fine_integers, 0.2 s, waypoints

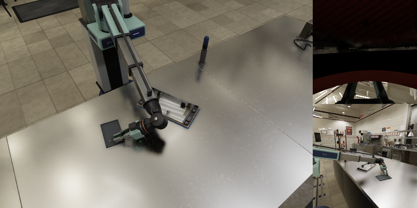R 786 -336 781, -37 -84 -40, 91 -41 0, 11. Base. Camera 1359 -471 1647, -56 36 -74, 55 84 -1
78628,-33587,78129,18682,12065,-12178,1096,0,0,0

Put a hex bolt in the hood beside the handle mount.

78521,-33754,79847,20748,10643,-10552,1100,2,18,0
